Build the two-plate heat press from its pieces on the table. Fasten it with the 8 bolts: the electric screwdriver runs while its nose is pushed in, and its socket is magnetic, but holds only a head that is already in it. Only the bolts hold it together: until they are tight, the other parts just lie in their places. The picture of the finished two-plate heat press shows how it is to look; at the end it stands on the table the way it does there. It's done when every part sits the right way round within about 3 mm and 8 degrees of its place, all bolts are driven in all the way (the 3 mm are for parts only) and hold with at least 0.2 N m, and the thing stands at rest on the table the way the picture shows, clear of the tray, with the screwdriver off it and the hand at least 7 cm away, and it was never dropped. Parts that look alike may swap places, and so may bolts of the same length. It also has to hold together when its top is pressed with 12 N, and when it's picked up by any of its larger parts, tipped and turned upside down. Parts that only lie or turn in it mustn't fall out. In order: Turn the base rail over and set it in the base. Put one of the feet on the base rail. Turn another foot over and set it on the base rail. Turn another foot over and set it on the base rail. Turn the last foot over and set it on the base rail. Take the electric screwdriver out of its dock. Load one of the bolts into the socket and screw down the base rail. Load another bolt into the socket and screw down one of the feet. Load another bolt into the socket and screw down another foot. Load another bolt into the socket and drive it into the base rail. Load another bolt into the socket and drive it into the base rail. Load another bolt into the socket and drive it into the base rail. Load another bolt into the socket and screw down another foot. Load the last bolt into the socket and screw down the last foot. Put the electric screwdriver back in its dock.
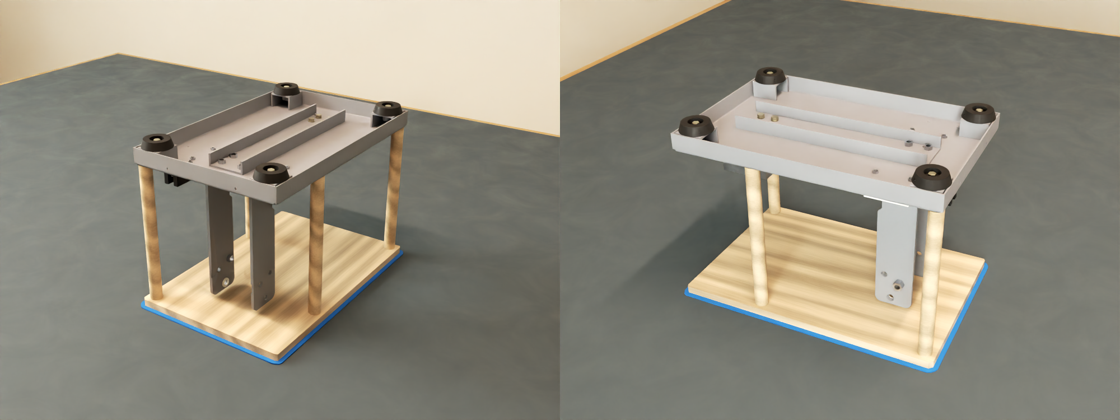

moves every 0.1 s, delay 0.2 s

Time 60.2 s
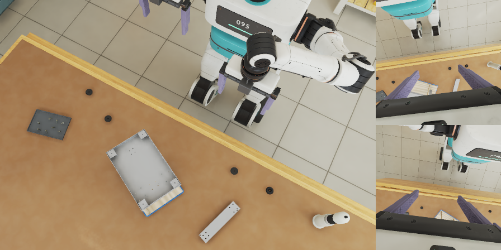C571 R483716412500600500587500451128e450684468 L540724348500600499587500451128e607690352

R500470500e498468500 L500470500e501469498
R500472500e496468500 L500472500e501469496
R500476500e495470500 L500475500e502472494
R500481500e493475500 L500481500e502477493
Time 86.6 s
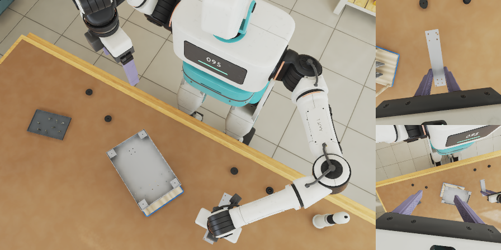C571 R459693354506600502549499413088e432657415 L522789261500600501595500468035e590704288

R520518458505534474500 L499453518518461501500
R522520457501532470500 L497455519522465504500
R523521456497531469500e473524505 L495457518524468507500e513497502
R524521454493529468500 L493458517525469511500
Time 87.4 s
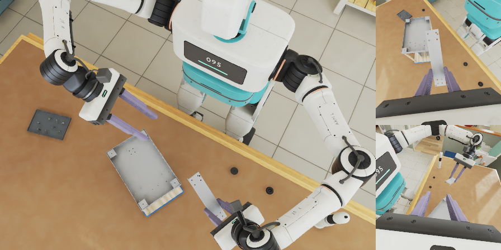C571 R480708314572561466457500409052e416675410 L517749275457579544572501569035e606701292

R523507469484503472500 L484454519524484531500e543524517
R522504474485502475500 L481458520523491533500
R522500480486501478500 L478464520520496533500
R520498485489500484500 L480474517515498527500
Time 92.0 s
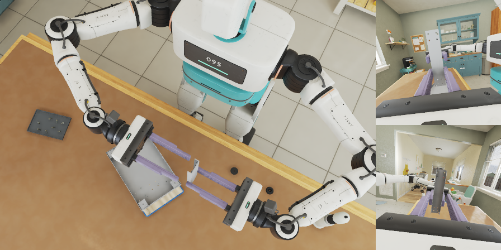C571 R500711292587500452452500413052e409711393 L501721290413500549549500587035e624719298

R507500496 L500500500
R506500496
R506499497
R505500498
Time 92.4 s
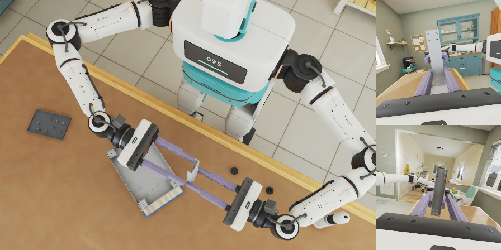C571 R504711291588501452452499412052e410709389 L501721290413500549549500587035e624719298

hold
R501500499
R500500500501500500460
R500500500501500500460
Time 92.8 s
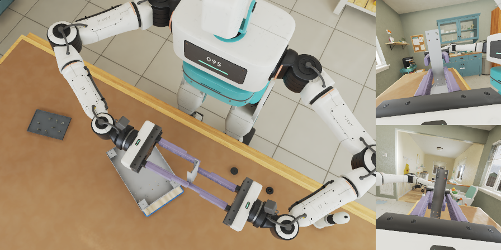C571 R505711290588501452452499412052e411709388 L501721290413500549549500587035e624719298

R500500501500500500460
R500500500500500500460
R500500500
hold
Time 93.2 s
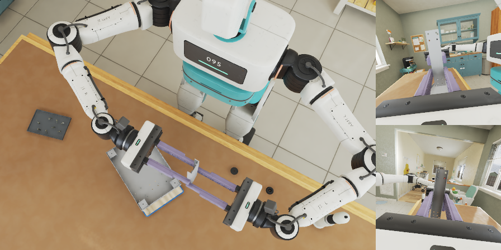C571 R505711290588501452452500412035e411709388 L501721290413500549549500587035e624719298

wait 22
L500500500500500500519
hold
hold
hold
hold
hold
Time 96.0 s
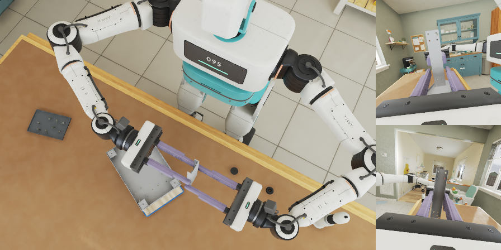C571 R505711290588501452452500412035e411709388 L501721290413500549549500587054e624719298

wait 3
L502500498
L506500495
L512500493
L519498491
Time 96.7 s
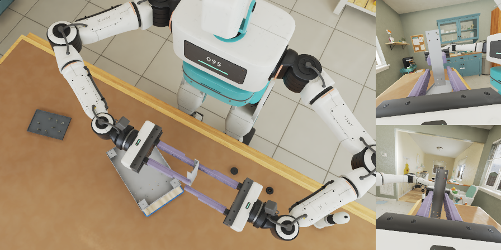C571 R505711290588501452452500412035e411709388 L502721289413500549549500587054e624719298

R498500501 L527495486
R494501503500500501500 L532492483e511494507
R488504506503502506500 L530491485
R481508510507504512500 L523492488
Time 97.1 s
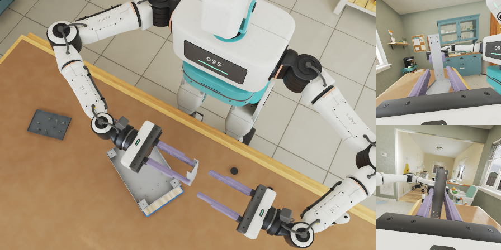C571 R504711290588502452452500412035e410708389 L513719283413500549549500587054e629718301

R471517512513507520500e501455527 L515495492
R463526514518509527500 L508496495e501499501
R459535515522511531500e523433522 L503498498
R458542516525512532500 Le499497499
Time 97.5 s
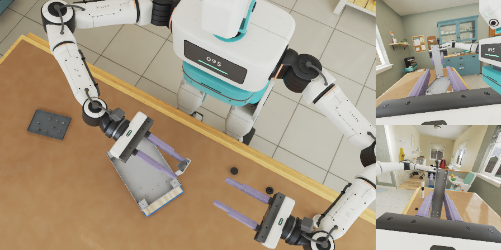C571 R492719295578534447444501417035e411689400 L521716279413500549549500587054e631717303

R458551515527512532500e540450496 L500501499
R461552514528512531500e538468481 Le499496500
R466556513529512529500e534487466
R471552511528511526500e529497455
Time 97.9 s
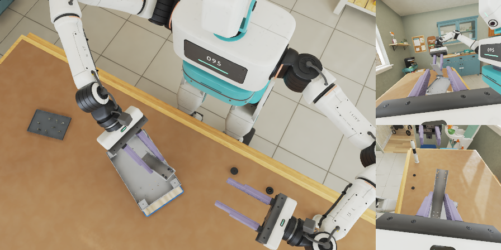C571 R473743302537585463428501431035e425668399 L521716279413500549549500587054e631718302

R479551511526510523500e524511450
R486546508522508519500e520521453
R494536506515505512500e512523465
R499525504508503506500e504519479
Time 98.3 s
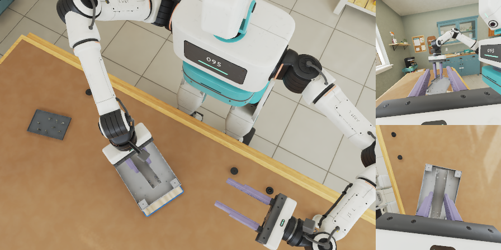C571 R465762306506599492419500441035e436671379 L521716279413500549549500587054e631717302

R500514503503501503500
R500507501501500501500e497508496
R501503500
hold
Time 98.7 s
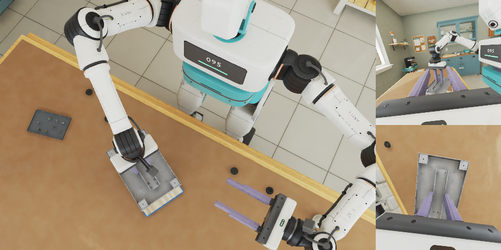C571 R464769307500600499418499443035e437677374 L521716279413500549549500587054e631717302

hold
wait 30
R500501500
R500502499501501500500
R500504499
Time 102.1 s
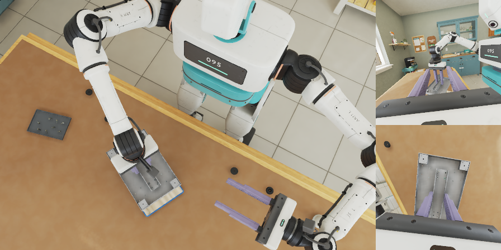C571 R464770307500600499418500443035e436678373 L521716279413500549549500587054e631717302

R501504499
R501503499
R500502500
R500501500
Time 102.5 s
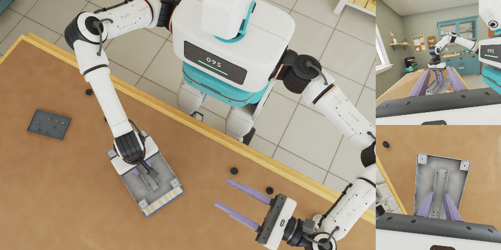C571 R465771307500600500417500444035e437679372 L521716279413500549549500587054e631717302

R500501499
hold
hold
R500500500
